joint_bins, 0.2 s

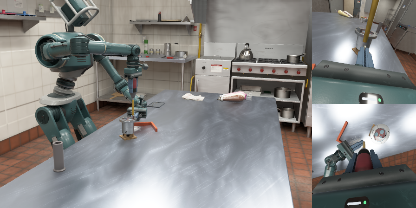R joints 99 31 -99 97 -83 85 -108, 468 -112 236, 0 0 -100, -12 -99 0, 36. L joints 29 16 -56 71 -54 39 -99, 460 -98 73, 14 -98 -11, -99 -14 1, 2. Torso joints 414. Base. Camera 1095 -1598 553, -31 92 -24, 95 32 1

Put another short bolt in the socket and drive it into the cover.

128 128 128 130 127 127 130 0 128 128 128 128 128 128 128 8 128 128 128 128
